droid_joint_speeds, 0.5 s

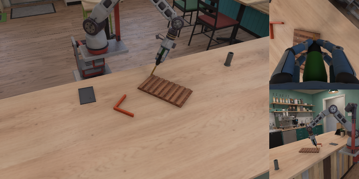R joints -45 35 96 -18 67 -79, 712 318 150, 0 -40 -92, -69 66 -29, 7, tips 20 -10 145, 18 13 146, -18 12 145, -18 -11 145. Torso joints 355. Base. Camera 1757 -284 928, -70 28 -66, 38 93 0

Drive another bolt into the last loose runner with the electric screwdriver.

[0.13, -0.07, 0.13, -0.18, 0.10, -0.27, 1.00, 0.000, 0.000, 0.000, 0.000, 0.000, 0.000, 0.000, 0.000, 0.000, 0.000, 0.000, 0.000, 0.000, 0.000, 0.000, 0.000]
